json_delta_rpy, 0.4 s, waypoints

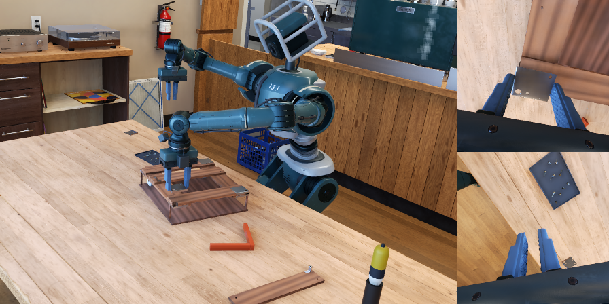R 420 -260 250, 0 0 -100, 100 5 0, 16. L 559 303 124, 0 0 -100, -99 -11 0, 51. Base. Camera 1005 1677 803, -38 -85 -36, -92 38 8

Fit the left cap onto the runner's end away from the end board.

{"right": {"position": {"x": 0.1, "y": 0.0, "z": 0.0}}, "left": {"position": {"x": -0.2, "y": 12.5, "z": -32.1}, "rotation": {"roll": 0.4, "pitch": 0.3, "yaw": 0.0}, "grip": 0.37}, "base": {"forward": 0.0, "left": 0.1, "turn_left": 0.0}}
